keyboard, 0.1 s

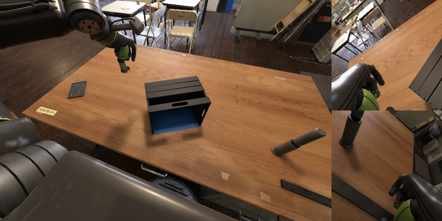R 649 517 -27, 0 100 -1, 39 1 92, 29, tips 16 16 107, 16 77 107, 6 44 74, -10 40 66, -21 39 59. L -133 278 414, 0 100 0, -18 0 -98, 29, tips 16 -17 107, 16 -77 107, 6 -44 74, -10 -41 66, -21 -39 60. Base. Camera 596, 0 80 59, 100 0 0

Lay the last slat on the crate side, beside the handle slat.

R> a8 f10 w6
